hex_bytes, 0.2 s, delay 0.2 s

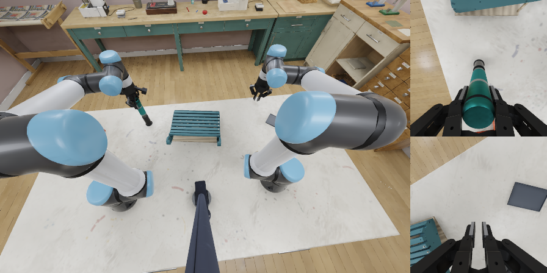R 322 647 652, 0 100 1, 93 1 -36, 12. L -406 641 595, 0 100 0, -3 0 -100, 39. Camera 847, 0 87 50, 100 0 0

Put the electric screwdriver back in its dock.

800800800800800800DB48017FA8068008008003CA
